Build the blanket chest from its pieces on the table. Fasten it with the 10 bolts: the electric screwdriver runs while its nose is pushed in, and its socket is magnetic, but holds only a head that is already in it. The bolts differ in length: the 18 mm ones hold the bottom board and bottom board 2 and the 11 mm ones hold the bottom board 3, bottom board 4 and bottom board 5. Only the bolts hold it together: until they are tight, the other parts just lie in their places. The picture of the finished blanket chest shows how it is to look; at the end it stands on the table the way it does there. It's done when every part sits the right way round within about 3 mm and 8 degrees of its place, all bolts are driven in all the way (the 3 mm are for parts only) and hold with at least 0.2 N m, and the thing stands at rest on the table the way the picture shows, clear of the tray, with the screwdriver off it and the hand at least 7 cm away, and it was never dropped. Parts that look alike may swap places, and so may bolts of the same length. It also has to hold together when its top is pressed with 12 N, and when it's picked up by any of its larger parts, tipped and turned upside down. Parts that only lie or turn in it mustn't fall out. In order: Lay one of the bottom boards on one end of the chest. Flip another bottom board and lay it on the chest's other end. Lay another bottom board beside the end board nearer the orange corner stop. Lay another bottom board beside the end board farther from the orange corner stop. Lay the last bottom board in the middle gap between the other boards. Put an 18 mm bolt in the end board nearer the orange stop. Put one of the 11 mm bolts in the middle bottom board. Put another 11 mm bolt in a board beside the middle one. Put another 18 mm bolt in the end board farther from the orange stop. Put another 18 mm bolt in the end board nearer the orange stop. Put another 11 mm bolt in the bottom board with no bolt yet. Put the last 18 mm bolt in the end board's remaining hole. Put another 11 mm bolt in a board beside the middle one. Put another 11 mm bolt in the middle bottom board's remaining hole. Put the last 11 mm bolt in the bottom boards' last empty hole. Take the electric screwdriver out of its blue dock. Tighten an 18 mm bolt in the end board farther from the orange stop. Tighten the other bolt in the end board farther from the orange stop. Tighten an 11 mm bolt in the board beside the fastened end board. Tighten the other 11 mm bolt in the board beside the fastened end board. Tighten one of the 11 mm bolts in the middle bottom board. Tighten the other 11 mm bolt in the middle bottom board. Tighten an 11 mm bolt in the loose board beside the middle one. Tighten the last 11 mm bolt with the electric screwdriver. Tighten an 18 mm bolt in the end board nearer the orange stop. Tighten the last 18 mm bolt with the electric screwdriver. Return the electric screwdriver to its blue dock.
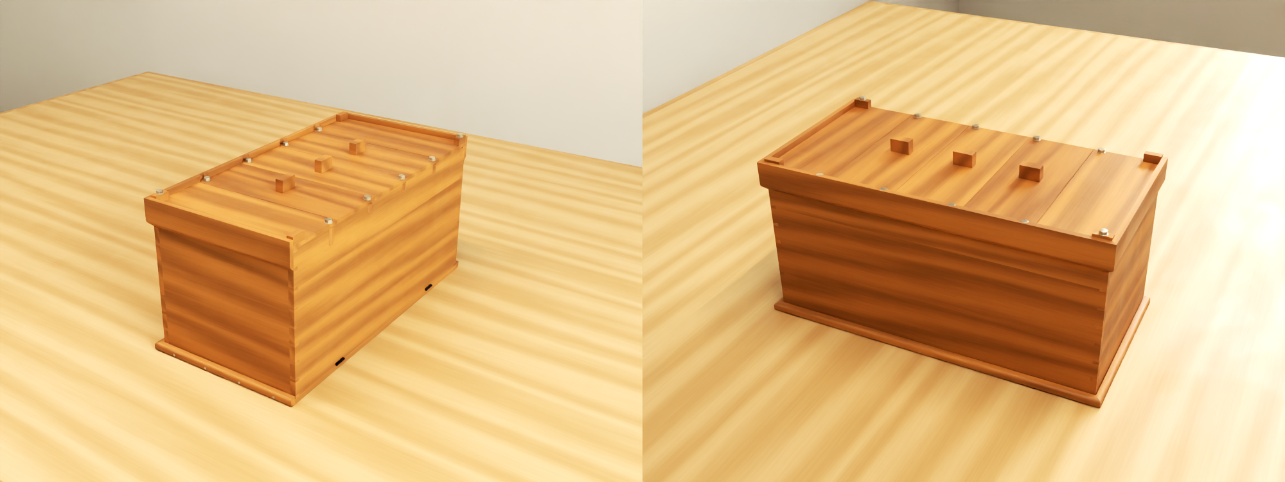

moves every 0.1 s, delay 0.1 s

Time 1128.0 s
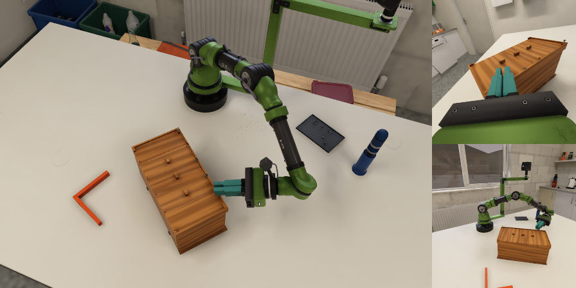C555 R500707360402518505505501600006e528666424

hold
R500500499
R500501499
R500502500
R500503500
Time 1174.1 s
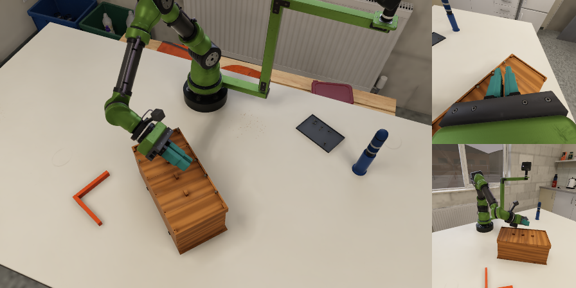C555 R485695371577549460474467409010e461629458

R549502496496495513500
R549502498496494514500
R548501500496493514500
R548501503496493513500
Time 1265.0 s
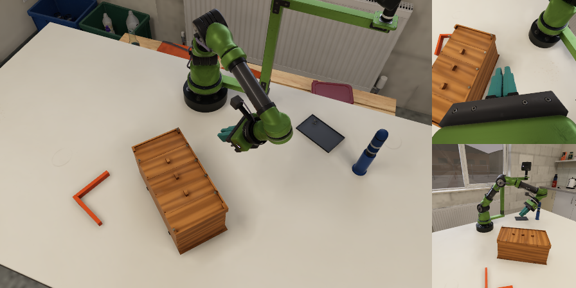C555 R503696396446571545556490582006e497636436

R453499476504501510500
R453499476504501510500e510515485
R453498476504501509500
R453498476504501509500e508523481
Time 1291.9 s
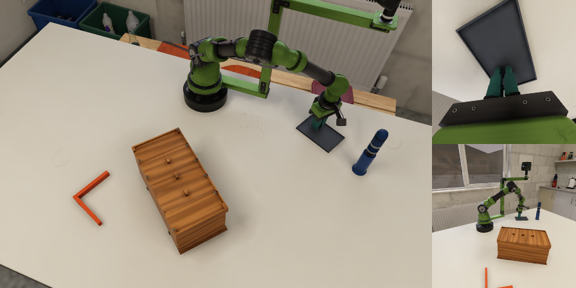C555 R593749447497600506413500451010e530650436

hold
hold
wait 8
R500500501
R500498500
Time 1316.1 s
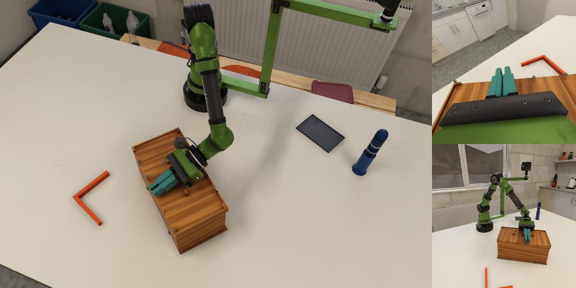C555 R459707358422536449445500584006e489632440

R498500500
R498500499
hold
R500501498
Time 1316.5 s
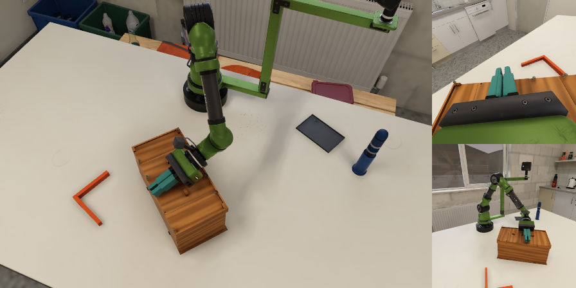C555 R458707358422536449445500584006e489632440

R501501498
R502501499
R502501501
hold
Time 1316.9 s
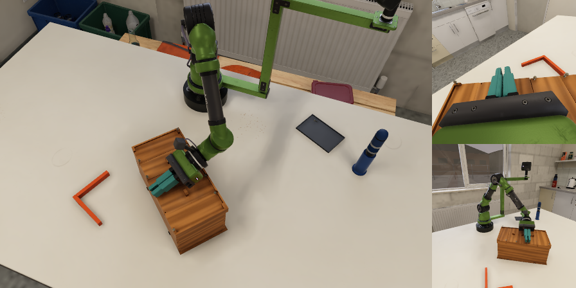C555 R458708357422536449445500584006e489632440

R500500501
hold
R499500501
R498500500
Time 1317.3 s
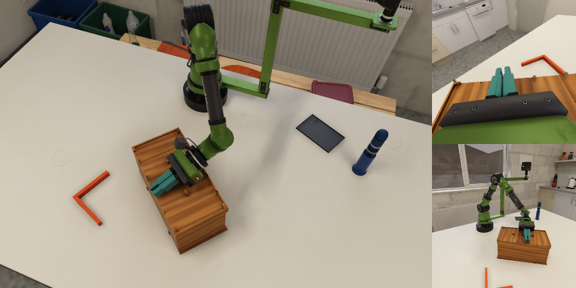C555 R459708358422536449445500584006e489632440

R499501500
R500501499
hold
hold
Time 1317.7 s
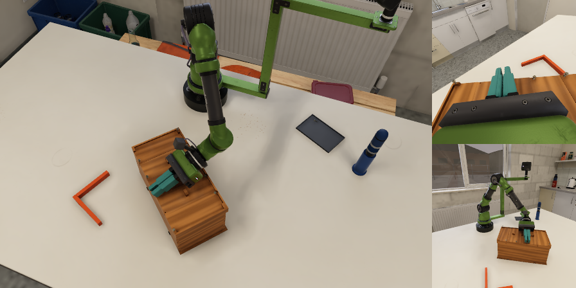C555 R458708358422536449445500584006e489632440

hold
hold
hold
hold
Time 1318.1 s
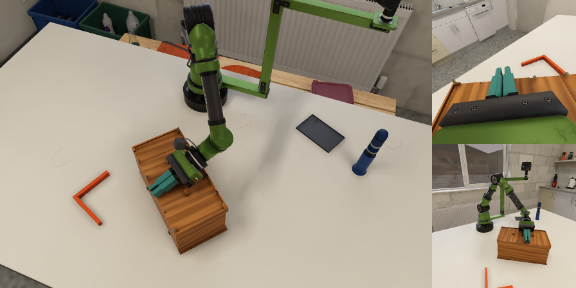C555 R458708358422536449445500584006e489632440

R501500500
R501500501
hold
hold
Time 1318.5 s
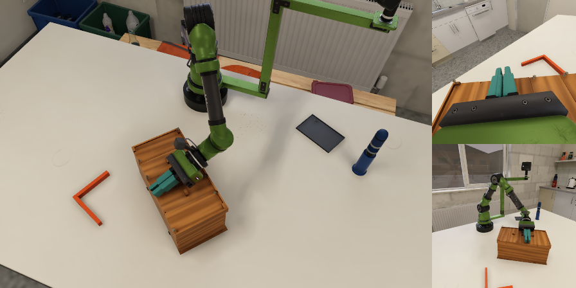C555 R458708358422536449445500584006e489632440

R499501500
R499501499
hold
hold
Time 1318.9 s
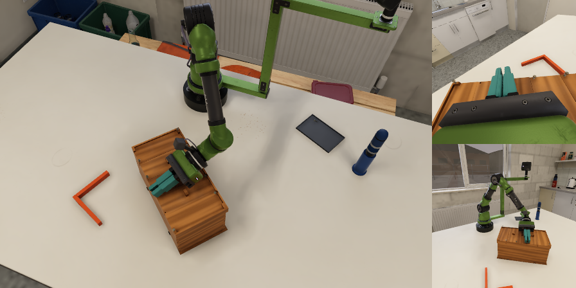C555 R458708358422536449445500584006e489632440

R501500500
R501501500
hold
R500501500500500500514
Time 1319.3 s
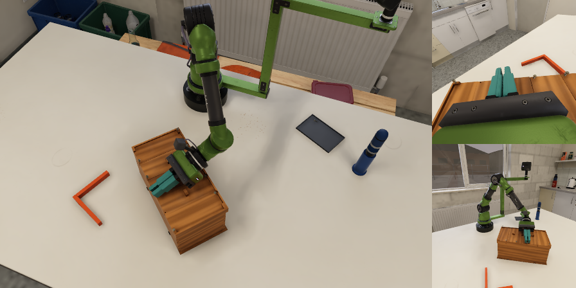C555 R458709358422536449445500584006e489633440

hold
hold
hold
hold
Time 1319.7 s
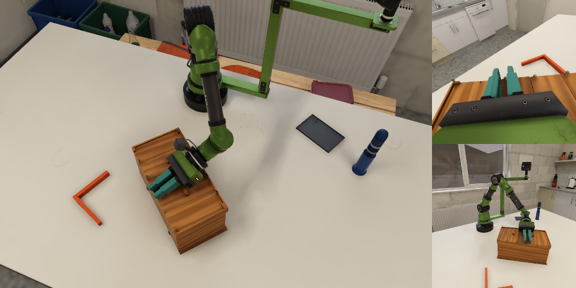C555 R458709358422536449445500584020e489633439

hold
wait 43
R500499500
R500497500
R501495501
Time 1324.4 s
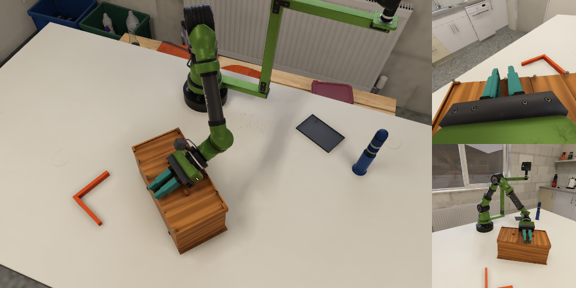C555 R458709358422536449445500584020e489633440

R503493501
R507491503499500499500
R516489507498501499500
R526489511497501498490
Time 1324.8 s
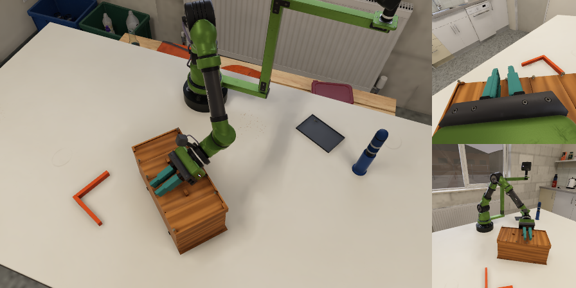C555 R461705359422536449446501584020e490631442

R536492515496502498500
R544494517496502497500
R547496518496502497500
R548497519495503497500
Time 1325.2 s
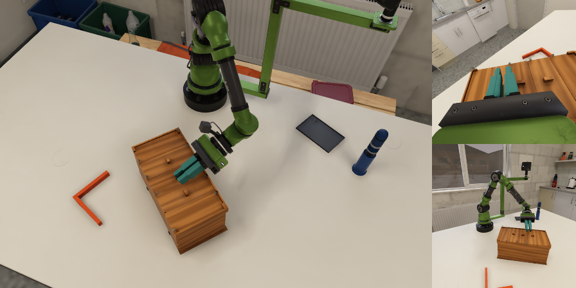C555 R478701366422536448448508585010e495629446

R548498520495503497500
R548499520495503497500e515503499
R549500520495503496500
R549502520495502496500
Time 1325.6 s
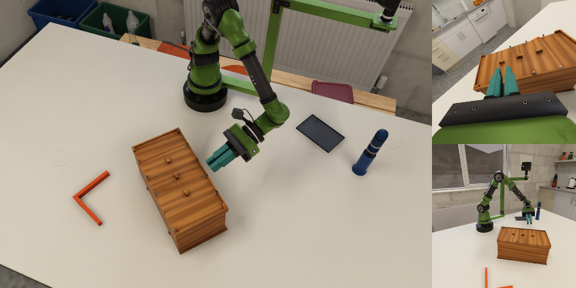C555 R499701375422536449452517586010e503629447

R549504520495502496500
R548504519496503495500
R547506520497503493500
R548508521499503490500
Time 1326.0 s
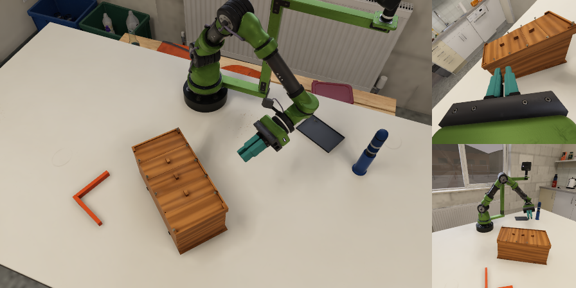C555 R521702384423538449457527586010e512632446

R549509522501503486500
R549511523503503483500
R549512523505503480500e505506494
R549514524506504478500
